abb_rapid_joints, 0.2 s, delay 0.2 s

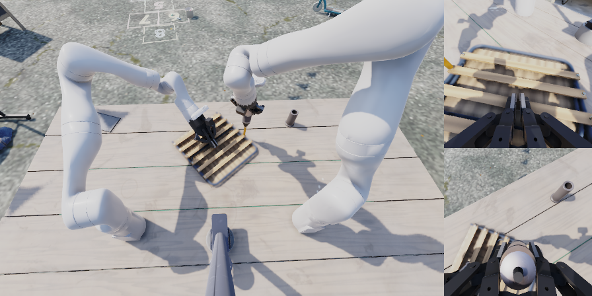R joints 34 21 -11 109 38 50 81, 460 -133 205, 37 -22 -90, -50 -86 0, 38. L joints -10 69 -48 87 1 56 106, 408 19 49, -53 -53 -66, -75 65 8, 6. Camera -92 -3 811, 52 -2 -85, -4 -100 0
T_ROB_R: MoveAbsJ [34.3,20.6,-10.9,108.6,37.9,50.5,81.0], vmax, fine, tool0;
T_ROB_R: g_MoveTo 37.6;
T_ROB_L: MoveAbsJ [-9.8,69.4,-48.4,87.1,1.1,56.5,106.2], vmax, fine, tool0;
T_ROB_L: g_MoveTo 6.4;

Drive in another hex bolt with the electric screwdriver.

T_ROB_R: MoveAbsJ [35.0,20.6,-10.9,108.9,38.5,50.6,79.7], vmax, fine, tool0;
T_ROB_R: g_MoveTo 27.8;
T_ROB_L: MoveAbsJ [-9.6,69.6,-48.0,87.1,1.3,56.1,106.1], vmax, fine, tool0;
T_ROB_L: g_MoveTo 8.4;
